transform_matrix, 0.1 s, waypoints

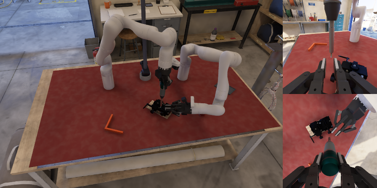R 475 15 339, 1 1 -100, 94 34 1, 33. L 499 64 141, -34 -93 -15, -94 34 0, 18. Camera 1264 -256 1093, -69 12 -71, 17 98 0
right matrix: -0.338 0.941 0.011 0.475 0.941 0.338 0.014 0.015 0.010 0.015 -1.000 0.339; gripper: 0.033
left matrix: -0.052 -0.940 -0.337 0.499 -0.143 0.341 -0.929 0.064 0.988 0.000 -0.152 0.141; gripper: 0.018

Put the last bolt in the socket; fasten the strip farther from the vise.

right matrix: -0.341 0.940 0.014 0.441 0.940 0.341 0.016 0.022 0.010 0.019 -1.000 0.330; gripper: 0.000
left matrix: -0.095 -0.940 -0.327 0.515 -0.261 0.341 -0.903 0.110 0.961 -0.001 -0.277 0.160; gripper: 0.049
